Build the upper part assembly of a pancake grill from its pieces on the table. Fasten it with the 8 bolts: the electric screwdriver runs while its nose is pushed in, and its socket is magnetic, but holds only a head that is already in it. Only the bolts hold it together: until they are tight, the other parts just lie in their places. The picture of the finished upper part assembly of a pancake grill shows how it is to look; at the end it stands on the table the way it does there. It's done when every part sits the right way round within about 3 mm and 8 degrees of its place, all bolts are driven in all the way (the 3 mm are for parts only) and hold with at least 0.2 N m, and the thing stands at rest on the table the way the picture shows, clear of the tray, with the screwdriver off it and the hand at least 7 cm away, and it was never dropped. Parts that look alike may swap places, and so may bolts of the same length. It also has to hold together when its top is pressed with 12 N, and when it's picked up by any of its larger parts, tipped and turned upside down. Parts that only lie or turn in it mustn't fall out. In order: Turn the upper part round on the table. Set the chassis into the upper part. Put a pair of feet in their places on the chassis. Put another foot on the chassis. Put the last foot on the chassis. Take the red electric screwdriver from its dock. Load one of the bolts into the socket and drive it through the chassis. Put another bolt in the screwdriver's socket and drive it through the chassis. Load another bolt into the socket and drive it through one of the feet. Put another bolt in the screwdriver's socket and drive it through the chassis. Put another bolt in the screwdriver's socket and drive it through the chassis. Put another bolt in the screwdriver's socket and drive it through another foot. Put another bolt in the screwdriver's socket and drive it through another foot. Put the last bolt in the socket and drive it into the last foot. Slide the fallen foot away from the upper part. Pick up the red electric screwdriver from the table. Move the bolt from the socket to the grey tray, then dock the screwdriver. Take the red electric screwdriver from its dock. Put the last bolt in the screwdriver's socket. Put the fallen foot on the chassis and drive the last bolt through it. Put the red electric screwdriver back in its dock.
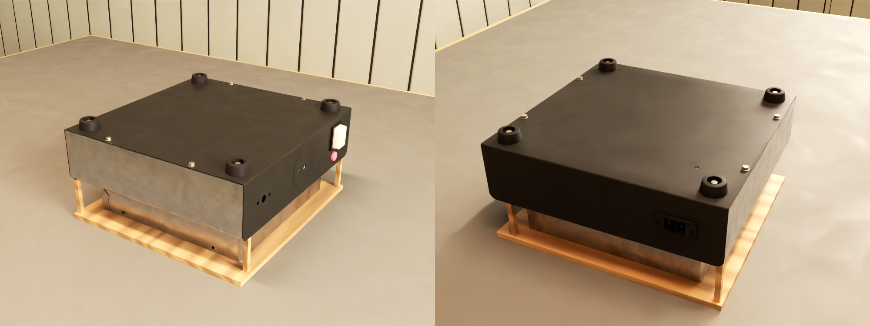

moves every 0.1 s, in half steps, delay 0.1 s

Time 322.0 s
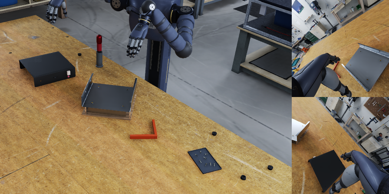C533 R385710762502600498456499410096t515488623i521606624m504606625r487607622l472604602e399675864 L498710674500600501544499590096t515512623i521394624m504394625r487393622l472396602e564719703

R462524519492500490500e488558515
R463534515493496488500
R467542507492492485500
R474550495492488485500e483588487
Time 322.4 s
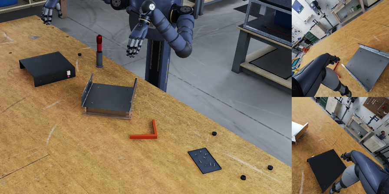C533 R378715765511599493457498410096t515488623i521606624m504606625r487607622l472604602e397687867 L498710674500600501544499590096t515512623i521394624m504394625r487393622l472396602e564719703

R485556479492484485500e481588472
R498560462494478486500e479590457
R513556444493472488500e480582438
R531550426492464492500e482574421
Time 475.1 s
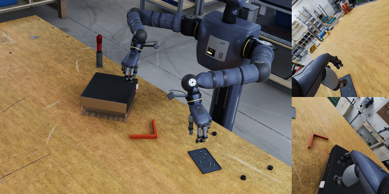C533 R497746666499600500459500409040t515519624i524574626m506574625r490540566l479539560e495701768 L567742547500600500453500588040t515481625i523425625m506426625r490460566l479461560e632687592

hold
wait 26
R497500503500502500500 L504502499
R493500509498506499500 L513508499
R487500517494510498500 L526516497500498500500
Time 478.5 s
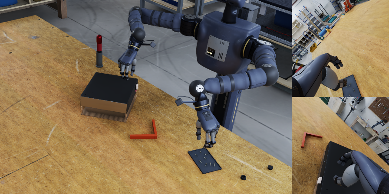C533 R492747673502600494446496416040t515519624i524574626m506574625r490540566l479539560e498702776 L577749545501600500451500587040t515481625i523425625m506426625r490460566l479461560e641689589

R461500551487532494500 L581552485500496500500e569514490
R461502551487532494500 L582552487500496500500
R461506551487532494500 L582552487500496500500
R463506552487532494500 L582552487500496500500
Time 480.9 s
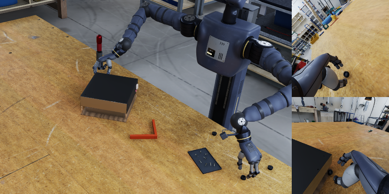C533 R453771708490587451401495511040t515519624i524574626m506574625r490540566l479539560e513702799 L625779537500600500444500583040t515481625i523425625m506426625r490460566l479461560e679701589

R495532480
R497524487
R498516491
R499508498
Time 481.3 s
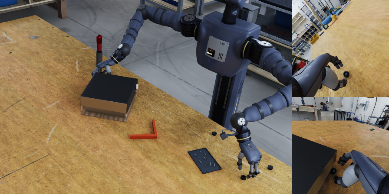C533 R452778704490587451401494511040t515519624i524574626m506574625r490540566l479539560e508704794 L625779537500600500444500583040t515481625i523425625m506426625r490460566l479461560e679701589

hold
R500500500
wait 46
R501502498e495494495 L500504500
R499506496 L502510501
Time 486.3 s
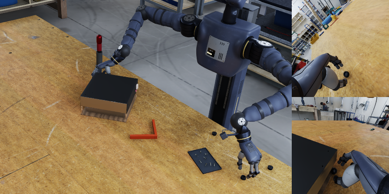C533 R452778704490587451401494511040t515519624i524574626m506574625r490540566l479539560e508705793 L625779537500600500444500583040t515481625i523425625m506426625r490460566l479461560e679701589

R496512491 L502516501
R496518491 L500522500
R499518489 L500522500
R501518490 L499522502
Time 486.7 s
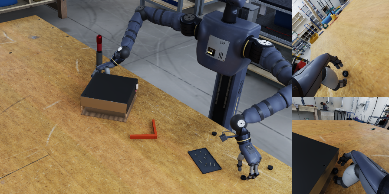C533 R451781702490587451401494511040t515519624i524574626m506574625r490540566l479539560e506705791 L625782537500600500444500583040t515481625i523425625m506426625r490460566l479461560e678701589

R500516492 L499518502
R498512493 L500512500
R497508495 L500506500
R499506496
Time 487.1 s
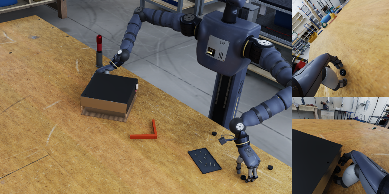C533 R451784700490587451401494511040t515519624i524574626m506574625r490540566l479539560e505706788 L625786537500600500444500583040t515481625i523425625m506426625r490460566l479461560e677703589

hold
hold
hold
hold
hold
hold
hold
hold
hold
Lt500501500
Lm500499500
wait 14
Lm500500499
Lt501502500
Lm500501500
Lm500500501
hold
Lt500501500
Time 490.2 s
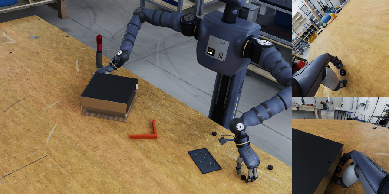C533 R451785700490587451401494511040t515519624i524574626m506574625r490540566l479539560e504707787 L625786538500600500444500583041t515481624i523425625m506426625r490460566l479461560e677703589

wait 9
Lt500501501
hold
hold
L500500500t500501500
hold
Rt500506500i500493500m500494500 Lt500494500i500505500m500506500
R500500500t500512500i500487500m500488500 Lt500488500i500512500m500512500
Ri500487500m500488500 Lt500487500m500512500
Rt500510500i500493499m500488499 Lt500487500i500512500m500512500
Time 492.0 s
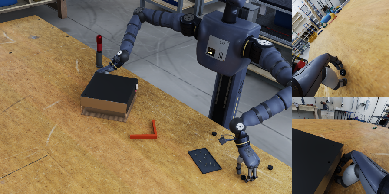C533 R451785700490587451401494511029t515524624i524568626m506569626r490540566l479539560e504707787 L625786538500600500444500583031t515477625i524430625m506431626r490460566l479461560e677703589

Ri500494499m500494499 Lt500496499i500501500m500502499
Rt500500499i500498499m500499499 L502502499t501492497i500503499m500503498r500500498l500499498
Rt500504498i499496499m500498498r500500498l500501499 Lt501489496i499503498m500504497r500500497l501500497
Rt501509497i499496499m499496498r500500497l500500497 Lt501490497l501500497
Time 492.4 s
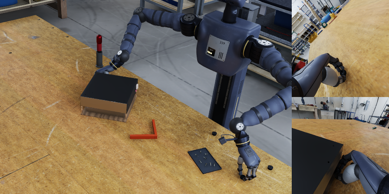C533 R451785700490587451401494511016t515530625i524560625m507562626r490540566l479539560e504707787 L625786538500600500444500583017t515469625i524437625m506438625r490460566l479461559e677703589

Rl501500497 L500500500i499505499r500500497l501499497
Ri499496499r500500497l501500497 Lr500500497l501500497
Ri499495499m500495499r500500497l501501497 L500498500l500500498
R499498502 L500494500r500500497l500500498
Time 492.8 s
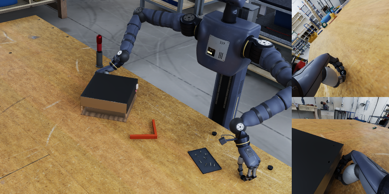C533 R451785700490587451401494511015t515531624i524560625m506561625r490540563l479539557e504707787 L625786537500600500444500583015t515468624i524438625m507439625r490460561l479460555e677703589

R501494504t500509498r500500497l500500498 L500488500l500500498
R502490509l500500498 L500480500r500499497l500499498
R503488513r500501497l500500498 L500476500l500499498
R505490518l500501498 L500480500
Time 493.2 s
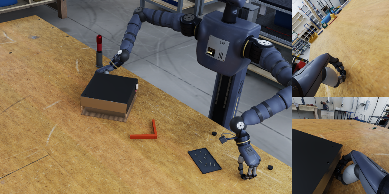C533 R451784701490587451401494511015t515531624i523559626m506561626r490540559l479540554e505706788 L625784537500600500444500583015t515468624i524438625m507439625r490460558l479460553e678702589

R505492520r500501498 L500488500r499499499l500499499
R502494517 L501494498l500499499
R501498511r499501499l500501499 Lr500499499
Lt500491498r500498499
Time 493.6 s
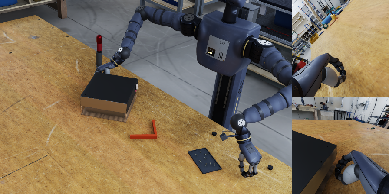C533 R452782705490587451401494511015t515531624i523559626m506561626r490541557l479541552e507705792 L625781537500600500444500583015t515468624i524438625m507439625r490459557l478459551e679701589

Li499505498
Rr500501499l500501500
hold
Rr500501499
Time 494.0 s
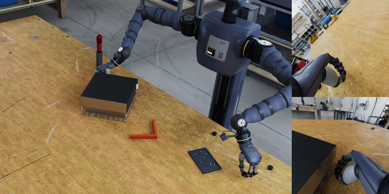C533 R452782705490587451401494511015t515531624i523559626m506561626r490542556l478542551e507705792 L625781537500600500444500583015t515468624i524438625m507439625r490457556l478458551e679701589

R500498500
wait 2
Lt502491498
hold
Lt502491497
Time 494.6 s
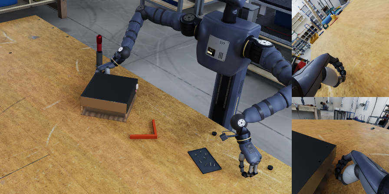C533 R452782705490587451401494511015t515531624i523559626m506561626r490543556l478542551e507705792 L625781537500600500444500583015t515468624i524438625m507439625r490457556l478458551e679701589

hold
Lt501491497
Rm500495498
hold
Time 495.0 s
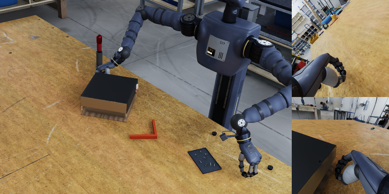C533 R452782705490587451401494511015t515531624i523559626m506561626r490543556l478542551e507705792 L625781537500600500444500583015t515468624i524438625m507439625r490457556l478458551e679701589

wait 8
Lt500491498
hold
hold
hold
Lm499504499
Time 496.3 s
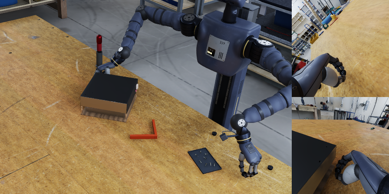C533 R452782705490587451401494511015t515531624i523559626m506561626r490543556l478542551e507705792 L625781537500600500444500583015t515468624i524438625m507439625r490457556l478458551e679701589

hold
hold
Lt501491498
hold
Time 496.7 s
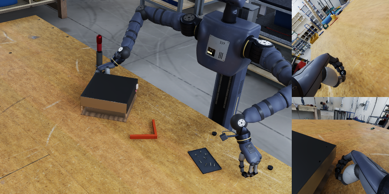C533 R452782705490587451401494511015t515531624i523559626m506561626r490543556l478542551e507705792 L625781537500600500444500583015t515468624i523438625m506439625r490457556l478458551e679701589

hold
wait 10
L499500502
R501494502 L492498506500502500500
R501486504 L484496512500506500500
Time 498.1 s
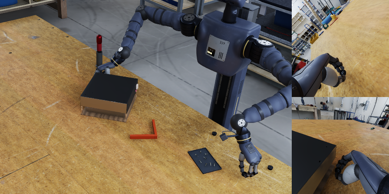C533 R452782705490587451401494511015t515531624i523559626m506561626r490543556l478542551e507705792 L625781537500600500444500583015t515468625i523438625m506439625r490457556l478458551e679701589

R500472506 L469492523500514500500e490490497
R502460509e514492518 L454488533500522500500
R501448511504500499500 L438486545500528500500e483490495
R503442511509500498500e518498524 L427484553500532500500
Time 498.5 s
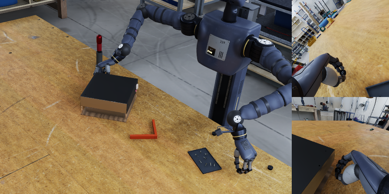C533 R452776706489587451401494511015t515531624i523559626m506561626r490543556l478542551e509702795 L618779542500600500453500588015t515468625i523438625m506439625r490457556l478458551e677700589

R501434511513500497500 L421480555500534500500e469486493
R503436511518500495500e509502511 L424486556502536501500
R501430504522500496500 L421480555501536502500e462482496
R501440502524500494500e489508487 L424486556500536500500
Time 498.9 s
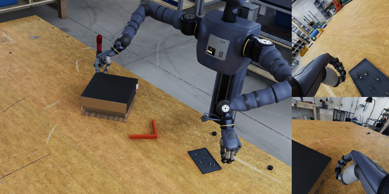C533 R452763709491591460401495511015t515531624i523559626m506561626r490543556l478542551e512700798 L602775553500600500476500597015t515468625i523438625m506439625r490457556l478458551e672699588

R496444484527500493500 L419478552500536500500e454484496
R494464467531500492500e454510440 L421486555502534499500
R490472445531500494500 L417480552500534500500e449484498
R491488435531500494500 L423488555500534500500
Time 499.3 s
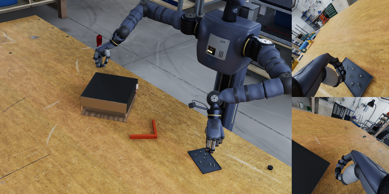C533 R452752707495598478401497511014t515531624i523559626m506561626r490543556l478542551e507700791 L585771565500600500502500600015t515468625i523438625m506439625r490457556l478458551e662696587

R490486437526500495500 L421478555499536502500
R493496450521502498500 L424484556502536501500e451490505
R494496467513500499500e481498449 L423480555502534501500
R496498484506500500500 L423480555500534500500
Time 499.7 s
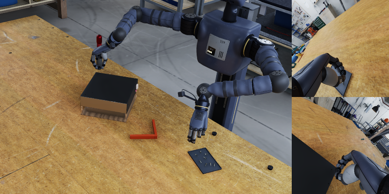C533 R451750695499600498401499511014t515531624i523559626m506561626r490543556l478542551e497702773 L568768577501600500528500596014t515468625i523438625m506439625r490457556l478458551e651694587

L423478555499534502500
R502504501 L426486557499534502500
L425480554499536502500
L423480555500536500500
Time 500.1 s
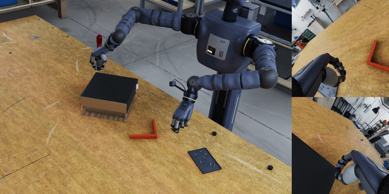C533 R450750694499600501401499511014t515531624i523559626m506561626r490543556l478542551e496700769 L551764588500600500551500586014t515468625i523438625m506439625r490457556l478458551e639692589

L423482555502534501500
L423484555501534502500e446494523
Re500500500 L423484554499536502500
L421480553500536500500
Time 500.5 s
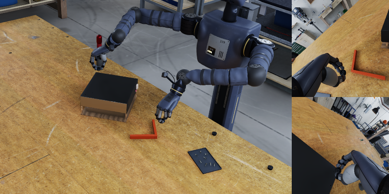C533 R450750693499600501401499511014t515531624i523559626m506561626r490543556l478542551e496701770 L535760600500600500572499569014t515468625i523438625m506439625r490457556l478458551e627691593

Rm500495497 L421478555500534500500
L425486554500534500500i499505498
L423482554499534502500
L421480553501534502500
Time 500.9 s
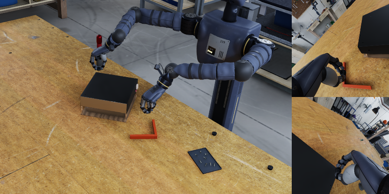C533 R450750693499600501401499511014t515531624i523559626m506561625r490543556l478542551e496700770 L518756612501600500588499548014t515468625i523438625m506439625r490457556l478458551e615691600

L421480555501536502500i499505499m501504499
L421480555499536502500
Rm500495498 L429484549499532502500
L438490543499526502500m500504498e451534551
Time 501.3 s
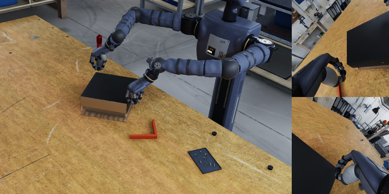C533 R450750693499600501401499511014t515531624i523559626m506561625r490543556l478542551e496700770 L500752623500600500597499524015t515468625i523438625m506439626r490457556l478458551e602694609

Re500500500 L456494531499520502500
L471496521500514500500e476522529
L485494508
L497504503500502500500
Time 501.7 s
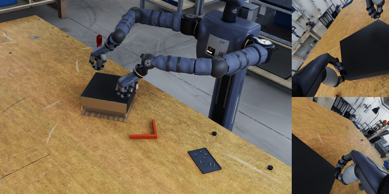C533 R450749693499600500401499511014t515531624i523559626m507561625r490543556l478542551e496700770 L490750631500600500600500508015t515468625i523438625m507439625r490457556l478458551e593699618

hold
Lt502491497
hold
L502498499
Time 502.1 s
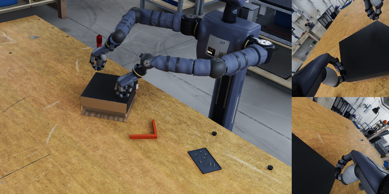C533 R450750693499600501401499511014t515531624i523559626m507561625r490543556l478542551e496701770 L489751631500600500600500507015t515468625i523438625m507439625r490457556l478458551e592700619

hold
Lt501491498
Rm499496499
hold
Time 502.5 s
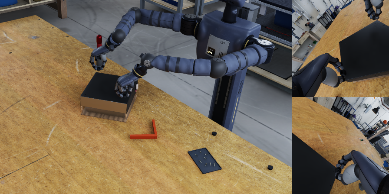C533 R450750693499600501401499511014t515531624i523559626m507561625r490543556l478542551e496701770 L489750631500600500600500507015t515468624i523438625m507439625r490457556l478458551e593700619

hold
Rm500495498
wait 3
Lt500491497
hold
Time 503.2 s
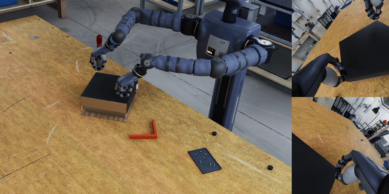C533 R450750693499600501401499511014t515531624i523559626m506561625r490543556l478542551e496701770 L489750631500600500600500507015t515468624i523438625m507439625r490457556l478458551e593700619

hold
hold
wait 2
Lt501491498
hold
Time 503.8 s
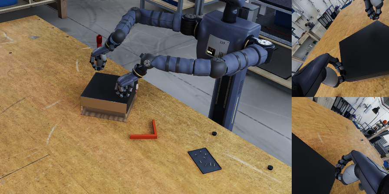C533 R450750693499600501401499511014t515531624i523559626m506561625r490543556l478542551e496701770 L489750631500600500600500507015t515468624i523438625m507439625r490457556l478458551e593700619

hold
hold
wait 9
Lt502491497
hold
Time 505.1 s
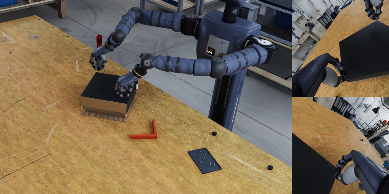C533 R450750693499600501401499511014t515531624i523559626m506561625r490543556l478542551e496701770 L489750631500600500600500507015t515468624i523438625m507439625r490457556l478458551e593700619

R500502500 L500502500
R500506500 L500506500t501492498
R501512498 L502512501
R499518498 L502516501
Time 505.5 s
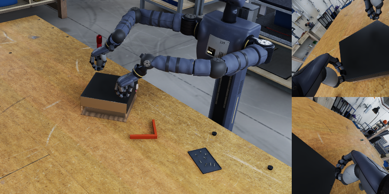C533 R450750693499600501401499511014t515531624i523559626m506561625r490543556l478542551e496701770 L489751631500600500600500507015t515468624i523438625m507439625r490457556l478458551e593700619

R499522498 L501518498t501491498
R499522498 L500518500
R501520498 L500516500
R500516500 L502512501
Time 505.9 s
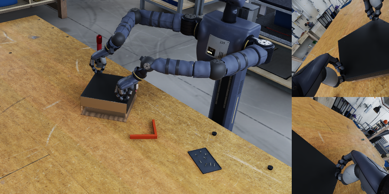C533 R450755693499600501401499511014t515531624i523559626m506561625r490543556l478542551e495702769 L489755631500600500600500507015t515468624i523438625m507439625r490457556l478458551e593702619

R500510500 L502508501
R500506500
R500504500m500496498
L500500500
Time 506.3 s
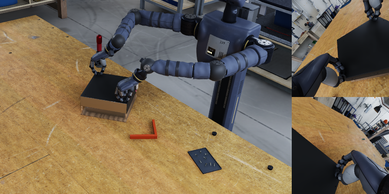C533 R450757693499600500401499511014t515531624i523559626m506561625r490543556l478542551e495703769 L490757631500600500600500507015t515468624i523438625m507439625r490457556l478458551e593704619

hold
R500504500
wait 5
Rt501509498 Lt500491498
hold
hold
Li500505498
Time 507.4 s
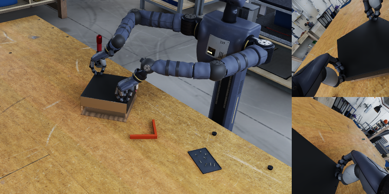C533 R450757693499600500401499511014t515531624i523559626m506561625r490543556l478542551e495703769 L490757631500600500600500507015t515468625i523438625m507439625r490457556l478458551e593704619

hold
Rt502509497
L498500499i499504499
R498504501 Lt501491497
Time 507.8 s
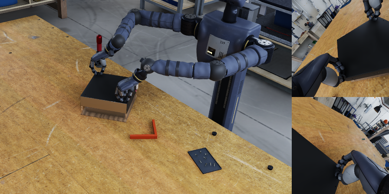C533 R450757693499600500401499511014t515531624i523559626m506561625r490543556l478542551e495703769 L490757631500600500600500507014t515468625i524439625m507439625r490457556l478458551e593704619

Rm500496499 L496500499
hold
Lt502492498
Rt501507498i500497499m500497499 Lt501494499i499504499m499503499
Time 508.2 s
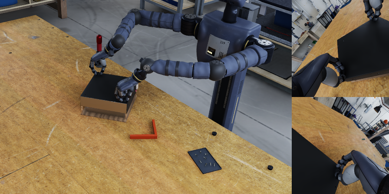C533 R450757693499600500401499511014t515530624i523559625m506561625r490543556l478542551e495703769 L489757631500600500600500507014t515468624i524438625m507439625r490457556l478458551e592704619

Rt500502500i500499500m500499500 Lt500498500i500501500m500501500
Rt500499500i500501500m500501500 Lt499501500i500499500m500499500
Rt500498500i500503500m500503500 Lt500502500i500498500m501497500
Rt500497500i500504500m500504500 Lt500503500i500496500m500496500
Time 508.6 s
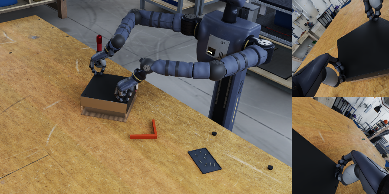C533 R449757693499600500401499511016t515529624i524559626m506561625r490543556l478542551e495703769 L489757631500600500600500507016t515469625i524438625m506438625r490457556l478458551e592704619

Rt500495500i500506500m500506500r500500501 Lt500504500i500495500m500494500
Rt500493500i500511500m500507500r500498505l500498504 Lt500505500i500495500m500494500r500502505l500502504
Rt500492501i500511500r500499505l501497505 Lr500503505l500502503
Rt500492501i500509500r500499505l500499504 Li500498500m500498500r500503507l500502507
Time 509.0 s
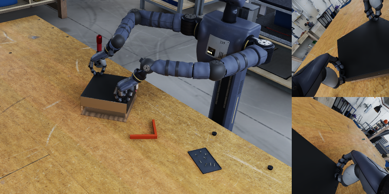C533 R449757693499600500401499511025t515526624i524565625m506567625r490542557l478542552e495703769 L489757631500600500600500507026t515473625i524433625m507432625r490457557l478459552e592704619

Rt500493501i500501500r500499505l500499504 Lr500501506
Rt500493501i500498500r500499505l500499504 Ll501500504
Ri500497500
Ll500500501
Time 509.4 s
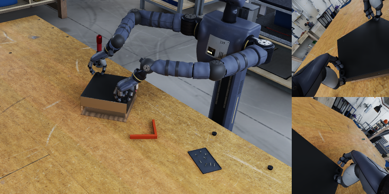C533 R449757693499600500401499511034t515522624i524572625m506570625r490541564l479539558e495703769 L489757631500600500600500507030t515475625i524431625m507430625r490460565l479461558e592704619

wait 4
Rt500497500
hold
hold
Rt500498501
hold
